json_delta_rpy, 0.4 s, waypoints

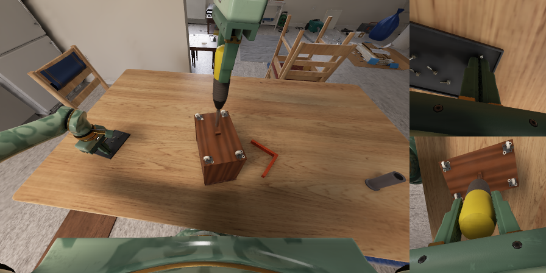R 439 -36 412, -1 9 -100, 99 14 0, 37. L 469 445 20, 0 0 -100, -97 24 0, 2. Base. Head 0 54. Camera 156 0 563, 59 0 -81, 0 -100 0

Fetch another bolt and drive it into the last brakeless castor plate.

{"right": {"position": {"x": -0.1, "y": 0.0, "z": 1.3}, "grip": 0.00}, "left": {"position": {"x": 0.2, "y": -1.2, "z": 5.5}, "rotation": {"roll": 0.0, "pitch": 0.0, "yaw": 0.1}, "grip": 0.06}, "base": {"forward": -0.1, "left": 0.0, "turn_left": 0.0}, "head": {"pan": 0.0, "tilt": -0.1}}
